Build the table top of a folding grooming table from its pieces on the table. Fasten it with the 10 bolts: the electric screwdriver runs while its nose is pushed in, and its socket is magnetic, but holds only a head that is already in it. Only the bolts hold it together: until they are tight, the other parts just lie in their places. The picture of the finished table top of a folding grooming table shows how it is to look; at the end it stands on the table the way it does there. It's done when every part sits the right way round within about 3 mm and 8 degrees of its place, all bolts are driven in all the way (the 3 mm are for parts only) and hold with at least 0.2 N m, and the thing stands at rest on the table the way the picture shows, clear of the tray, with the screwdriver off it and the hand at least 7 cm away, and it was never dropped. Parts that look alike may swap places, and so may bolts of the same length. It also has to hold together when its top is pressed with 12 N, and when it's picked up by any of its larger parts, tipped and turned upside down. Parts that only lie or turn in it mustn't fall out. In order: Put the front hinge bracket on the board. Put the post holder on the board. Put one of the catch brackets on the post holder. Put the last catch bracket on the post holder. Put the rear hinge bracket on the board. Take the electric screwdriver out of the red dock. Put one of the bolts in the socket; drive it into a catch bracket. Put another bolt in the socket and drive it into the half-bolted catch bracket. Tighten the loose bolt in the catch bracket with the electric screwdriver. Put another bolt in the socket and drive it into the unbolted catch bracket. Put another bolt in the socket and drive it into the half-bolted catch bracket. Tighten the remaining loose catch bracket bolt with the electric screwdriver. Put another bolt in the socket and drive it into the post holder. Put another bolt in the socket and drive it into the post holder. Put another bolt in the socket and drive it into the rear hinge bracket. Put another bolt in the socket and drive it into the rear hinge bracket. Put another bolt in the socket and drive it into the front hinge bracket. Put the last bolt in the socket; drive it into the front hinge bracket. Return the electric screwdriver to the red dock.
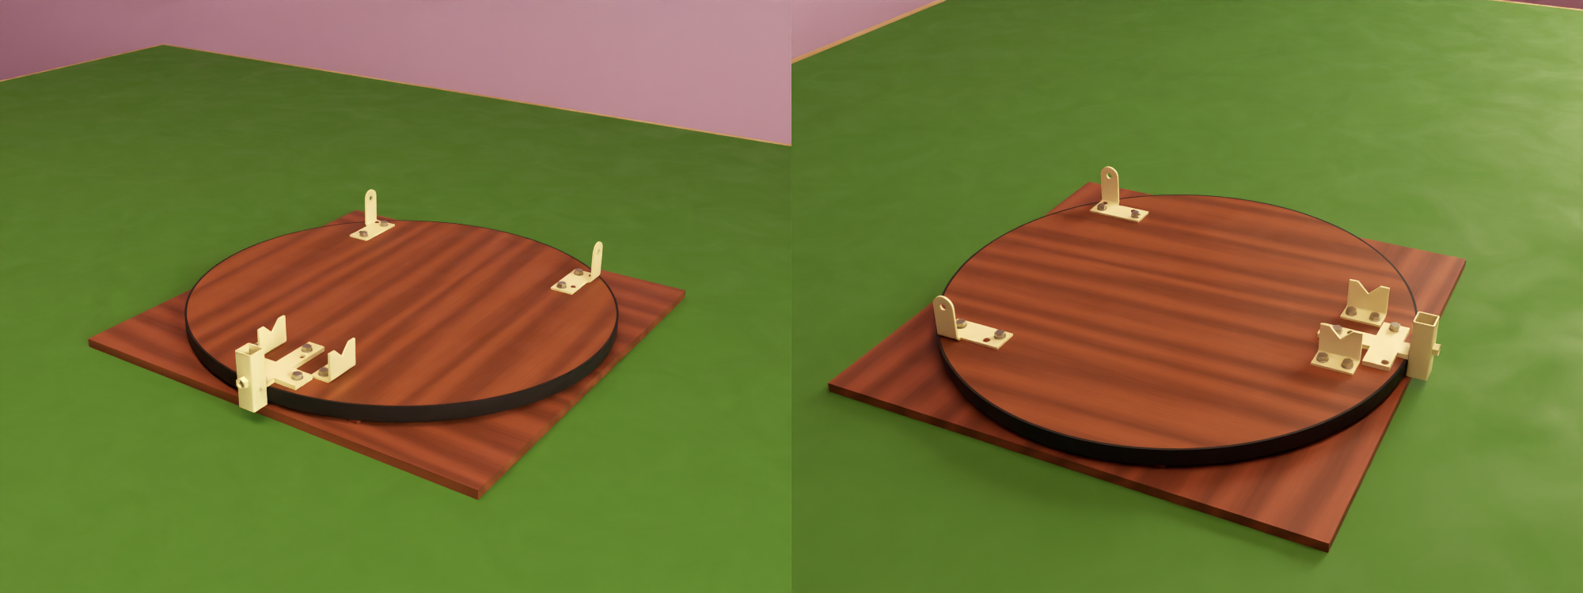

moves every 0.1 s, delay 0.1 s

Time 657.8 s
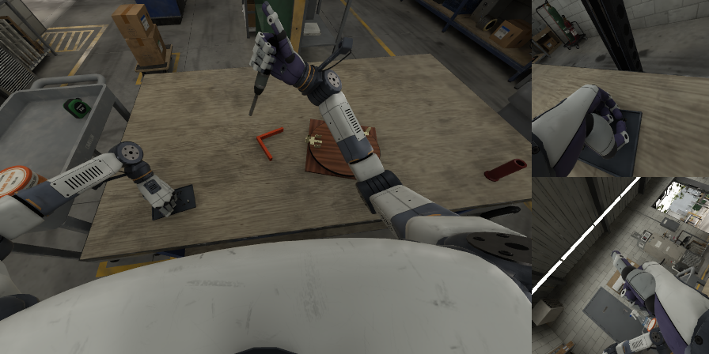C560 R496547353430462439446471579000t567595579i522538570m506533562r489531561l472539570e579609299 L412652302488597480420502560000t518463606i519444608m507456574r490459566l479461560e371579260

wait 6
Li500500501
hold
hold
L499501500
L499502500t500495500i501505500
Li501505499
hold
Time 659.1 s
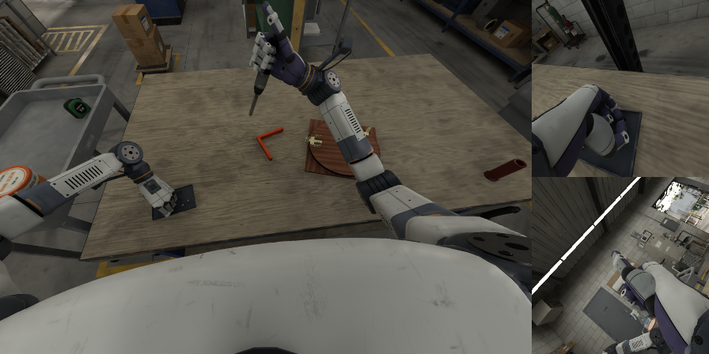C560 R496546353430462439446471579000t567595579i522538570m506533562r489531561l472539570e579609300 L411652302488597480420502560000t518462607i519444609m507456574r490459566l479461560e371579260

Lt500500499
L500501500t500497497i500504497m500500498r500500498l500500498
L500498500m500500497r500500497
L500495500i500503498m500500497l501500497
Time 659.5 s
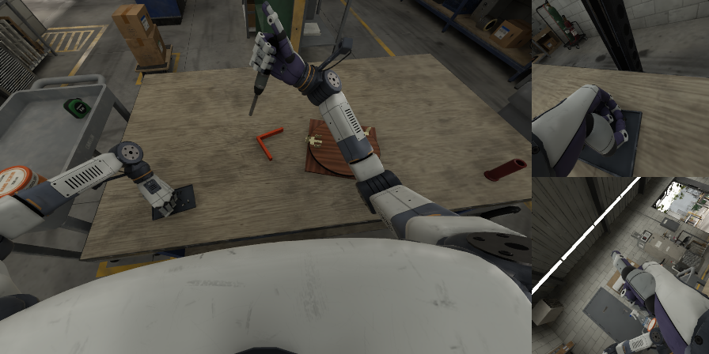C560 R496546353430462439446471579000t567595579i522538570m506533562r489531561l472539570e579609299 L411652302488597480420502560000t518460606i519447608m507456573r490459565l479461559e371579260

L500491501m500500497r500500497
L501491501m500500497r500500497l501499498
Lm500500497l500500498
L500499500m500500497r500499498l500500498
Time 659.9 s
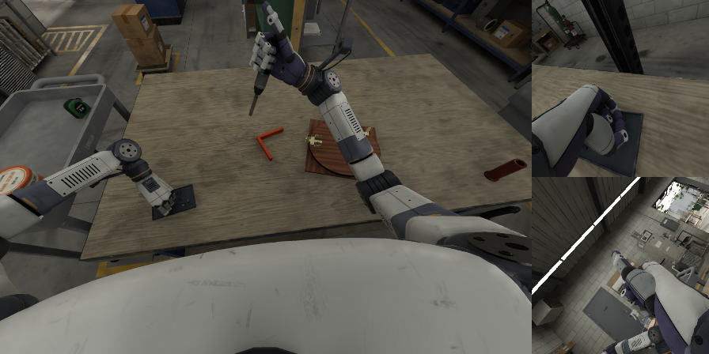C560 R496546353430462439446471579000t567595579i522538570m506533562r489531561l472539570e579609299 L412649302487597481420502560000t517460606i519447608m507456569r490460561l479461556e370578260

Ll500499498
Lr500499498
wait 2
Lt501497499
hold
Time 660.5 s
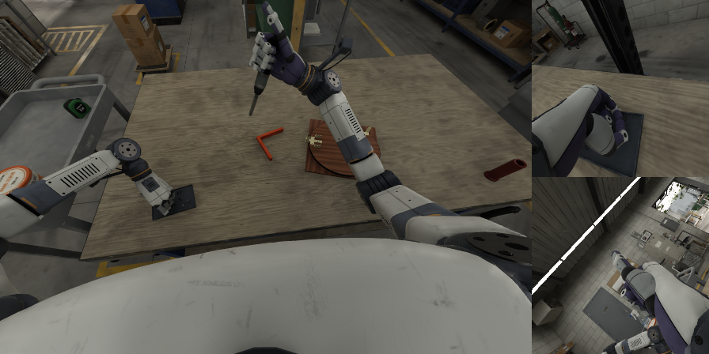C560 R496546353430462439446471579000t567595579i522538570m506533562r489531561l472539570e579609299 L412649302487597480420502560000t517460606i519447608m507456566r490458559l479459553e370578260

hold
hold
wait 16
L500499500
L500489500
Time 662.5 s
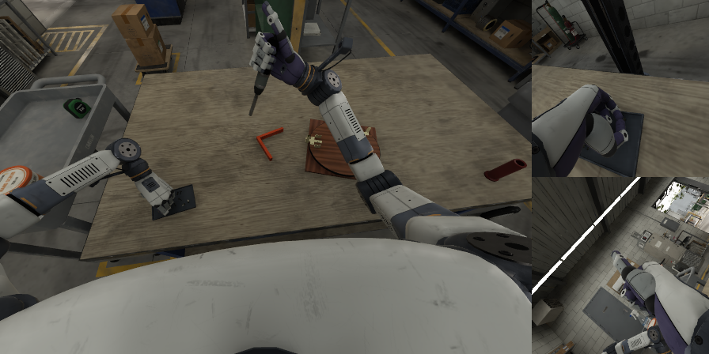C560 R496546353430462439446471579000t567595579i522538570m506533562r489531561l472539570e579609299 L412649302487597480420502560000t518460606i519447608m507456566r490458559l479459553e370578260

L500476500
L504464503498497500500t500497498
L510459508494493499500
L519468518488486498500t500497499
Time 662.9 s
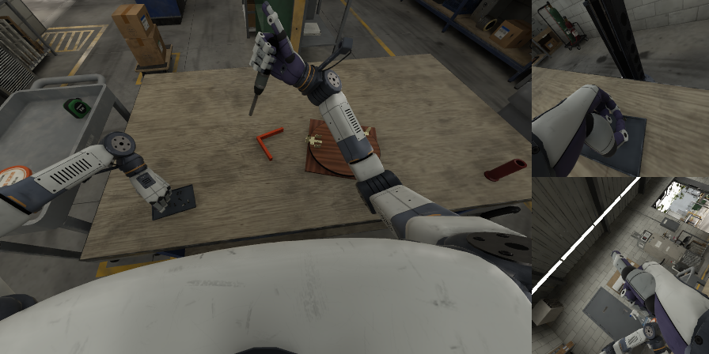C560 R496546353430462439446471579000t567595579i522538570m506533562r489531561l472539570e579609300 L412640303488597480419502559000t518460606i519447608m507456566r490458559l479459553e369575259

L528483528481480496500
L534492534478476496500
L536495534477475496500
L535496533477474496500i501504498
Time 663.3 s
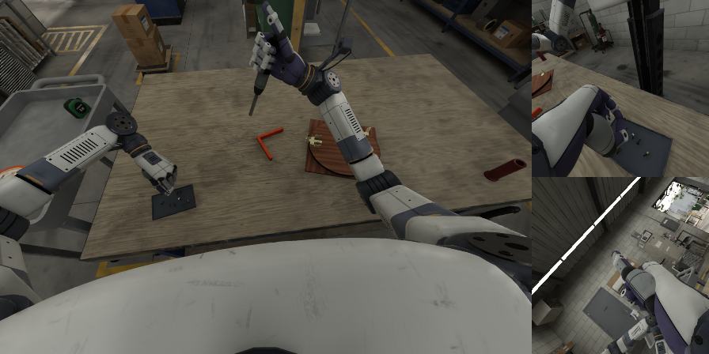C560 R496546353430462439446471579000t567595579i522538570m506533562r489531561l472539570e579609299 L423630312500590456408516535000t518460606i519447608m507456566r490458558l479459553e376579270

L536496533477474496500
L535496532478474496500
L534496533478474496500
L533498532478474496500
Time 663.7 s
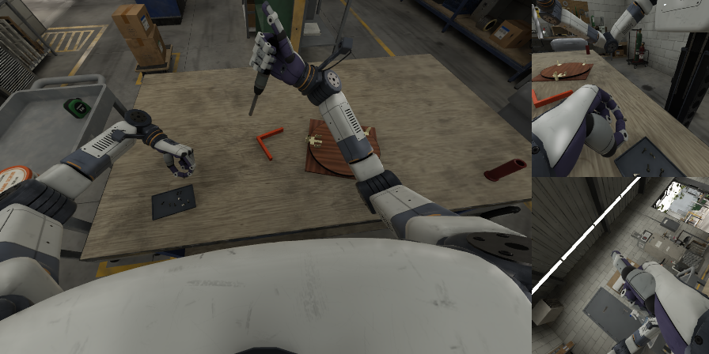C560 R496546353430462439446471579000t567595579i522538570m506533562r489531561l472539570e579609299 L439628325524571434404526493000t518460606i519447608m507456566r490458558l479459553e387585281

L534499532478474496500e517510509
L534499530478474496500
L535499529478474497500
L536499528478474497500e509519493
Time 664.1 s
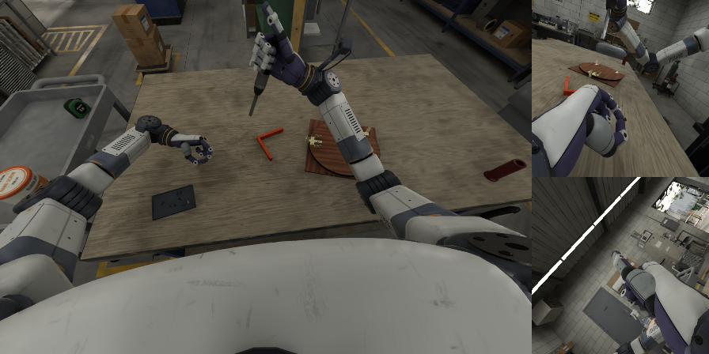C560 R496547353430462439446471579000t567595579i522538570m506533562r489531561l472539570e579609299 L453626338553546429415522452000t518460607i519447608m507456566r490458558l479459553e394590285

R499499499 L535498528478474496500
L534498527478474496500e507520488
L531498525480476497500
L528498521483479497500
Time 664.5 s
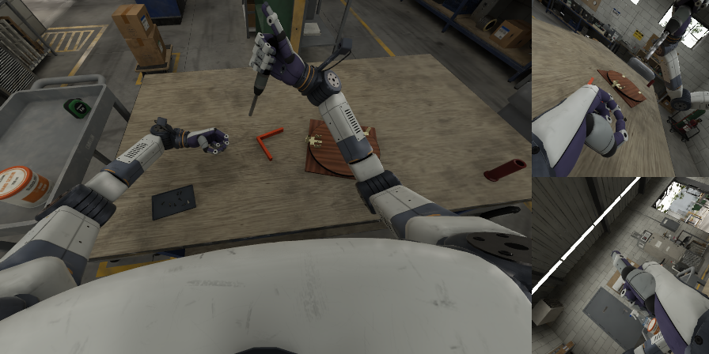C560 R496547353430462439446471579000t567595579i522538570m506533562r489531561l472539570e579609299 L469624350578522441439504421000t518460607i519447608m507456566r490458558l479459553e398597283

L525498518485482498500t500497498
L520499513488485498500
L514498510491488499500
L508499506494492499500
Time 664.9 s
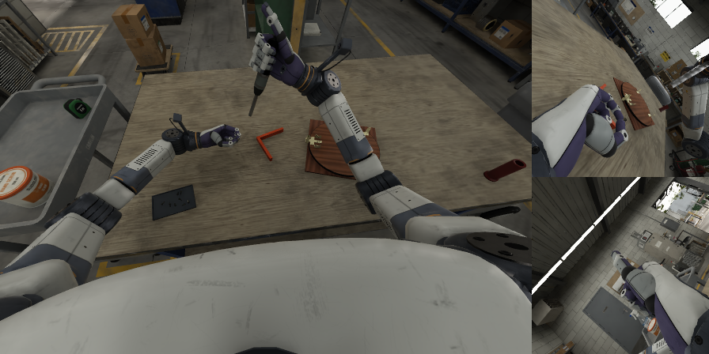C560 R496547353430462439446471579000t567595579i522538570m506533562r489531561l472539570e579609299 L480623358591508459460487409000t518460606i519447608m507456566r490458558l479459553e399601280

hold
hold
L500500500
hold
hold
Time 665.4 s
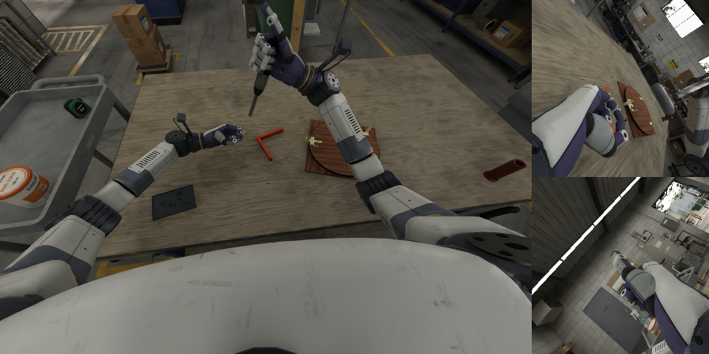C560 R496547353430462439446471579000t567595579i522538570m506533562r489531561l472539570e579609299 L482622360594505465466483407000t518460606i519448608m507456566r490458558l479459553e399601279

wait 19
Li500503498
hold
hold
hold
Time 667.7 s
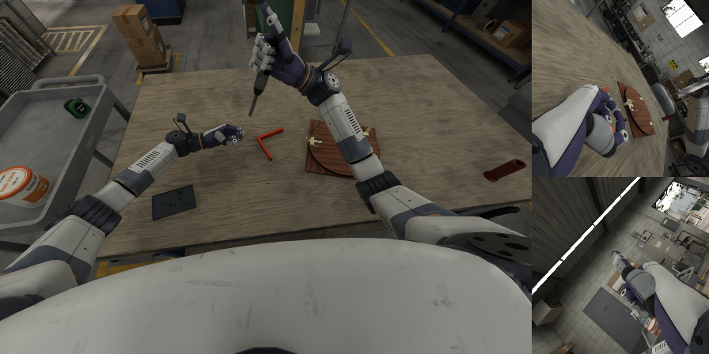C560 R496547353430462439446471579000t567595579i522538570m506533562r489531561l472539570e579609299 L482622360594505465466483407000t517460606i519448608m507456566r490458558l479459553e399601279

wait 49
R498504499 L500500500499501499500
R494515499501499500500 L501500500498503497500
R490525498501498500500 L501500500498503496500
R488531498501497500500 L500501500499502497500
R488530497
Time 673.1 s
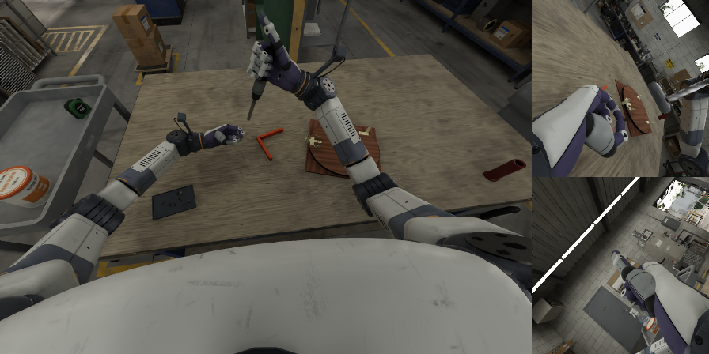C560 R494551353431463438445471578000t567595579i522538570m506533562r489531561l472539570e576611298 L482622360593502463464482409000t517460606i519448608m507456566r490458558l479459553e401602280

R490526497501498500500
R491521497502498500500
R493516497
R495511498501499500500
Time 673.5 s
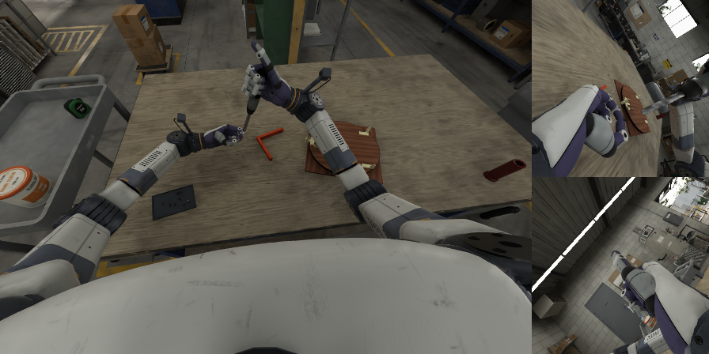C560 R489564352433463435443469576000t567595579i522538570m506533562r489531561l472539570e571615295 L482623360592500462462482409000t517460606i519448608m507456566r490458558l479459553e401602280

R498506499
hold
hold
Rm499503494
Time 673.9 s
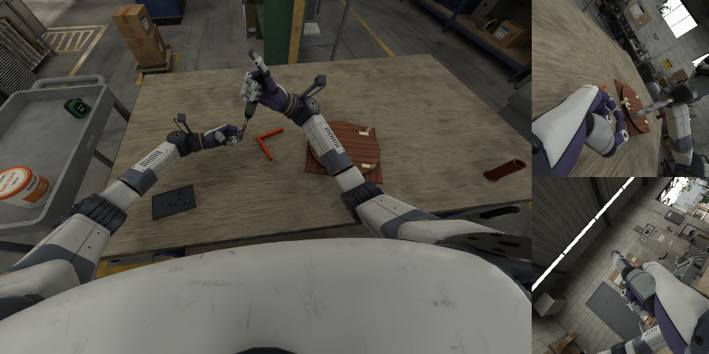C560 R488567351434463434442469576000t567595579i522538570m506533562r489531561l472539570e570616295 L482623360592500462462482409000t517460606i519448608m507456566r490458558l479459553e401602280

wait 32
L500499500
L500497500
L500496500
L501495500
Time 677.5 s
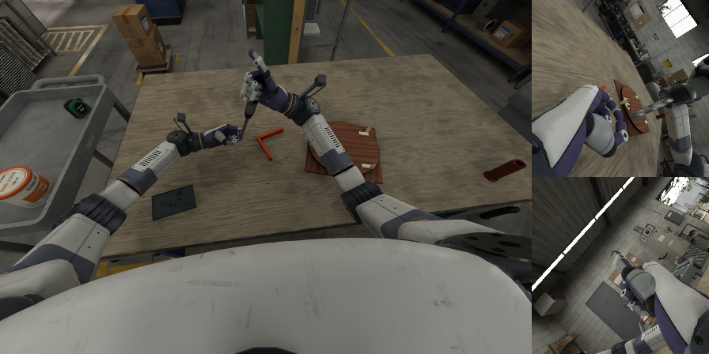C560 R488567351434463434442469576000t567595579i522538570m505533562r489531561l472539570e570616295 L482622360592500462462482409000t517460606i519448608m507456566r490458558l479459553e401602280

L502495500
hold
hold
L500499499
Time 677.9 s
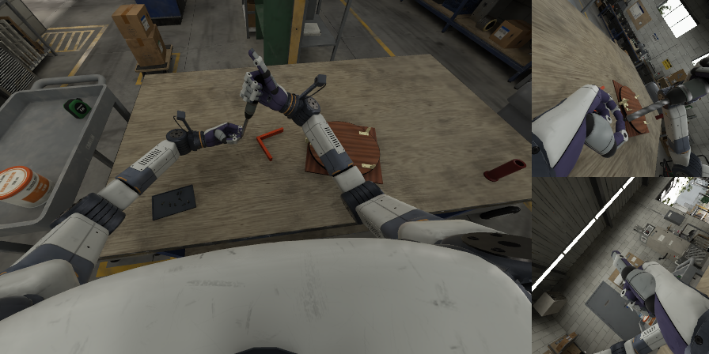C560 R488567351434463434442469576000t567595579i522538570m505533562r489531561l472539570e570616295 L482620360592500462462482409000t517460606i519448608m507456566r490458558l479459553e401602280

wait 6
L500500500
hold
L500500500
hold
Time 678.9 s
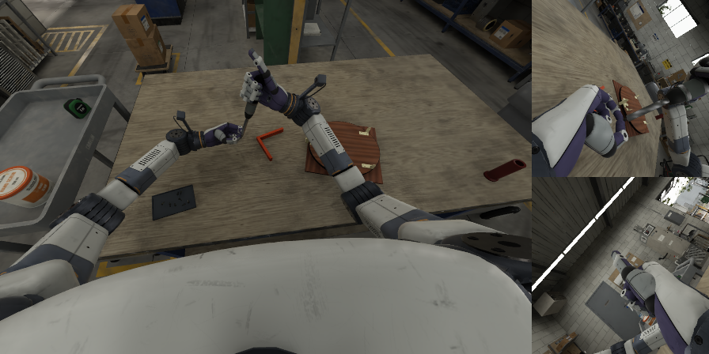C560 R488567351434463434442469576000t567595579i522538570m505533562r489531561l472539570e570616295 L482620360592500462462482409000t517460606i519448608m507456566r490458558l479459553e400602280

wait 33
L500499499
L500498499
L500498500
hold
L501499500
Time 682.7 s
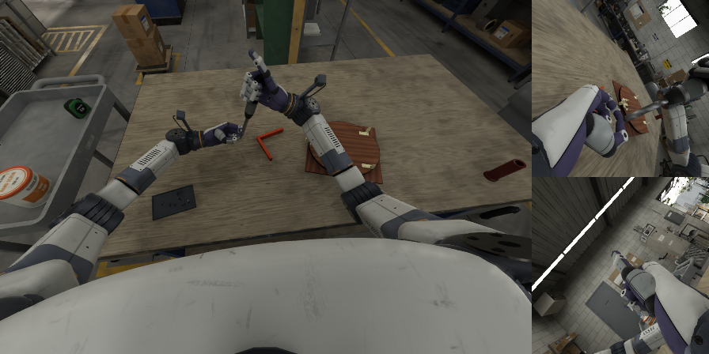C560 R488567351434463434442469576000t567595579i522538570m505533562r489531561l472539570e570616295 L482620360592500462462482409000t517460606i519448608m507456566r490458558l479459553e400601280

L501498500
hold
L500499500
L500499500
